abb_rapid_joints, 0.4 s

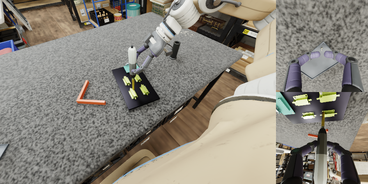R joints 118 73 -96 125 -57 20 -3, 391 -245 166, 29 59 -76, -91 41 -3, 20, tips 0 -18 146, 0 18 145. L joints 113 28 -130 68 -66 26 -123, 502 347 25, 2 0 -100, 29 -96 1, 9, tips 0 13 130, 0 -12 131. Torso joints 363. Base. Head -37 52. Camera 98 -46 464, 49 -37 -79, -60 -80 0
T_ROB_R: MoveAbsJ [117.8,73.0,-96.4,125.1,-57.0,19.9,-2.5], vmax, fine, tool0;
T_ROB_R: g_MoveTo 19.7;
T_ROB_R: Set_thumb [0.0,-18.3,145.7];
T_ROB_R: Set_index [0.0,18.0,145.0];
T_ROB_L: MoveAbsJ [112.8,27.8,-130.0,68.2,-65.8,25.8,-122.6], vmax, fine, tool0;
T_ROB_L: g_MoveTo 8.7;
T_ROB_L: Set_thumb [0.0,13.2,130.2];
T_ROB_L: Set_index [0.0,-12.1,130.7];
Set_torso [362.7];
Set_base [0.0,0.0,0.0];
Set_head [-37.0,52.0];

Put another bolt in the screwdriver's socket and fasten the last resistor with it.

T_ROB_R: MoveAbsJ [117.0,73.1,-96.7,125.2,-56.4,19.2,-2.9], vmax, fine, tool0;
T_ROB_R: g_MoveTo 5.1;
T_ROB_R: Set_thumb [0.0,15.6,126.7];
T_ROB_R: Set_index [0.0,-27.0,114.9];
T_ROB_L: MoveAbsJ [112.7,27.7,-130.0,68.1,-65.8,25.8,-122.6], vmax, fine, tool0;
T_ROB_L: g_MoveTo 8.6;
T_ROB_L: Set_thumb [0.0,13.0,130.2];
T_ROB_L: Set_index [0.0,-12.4,130.8];
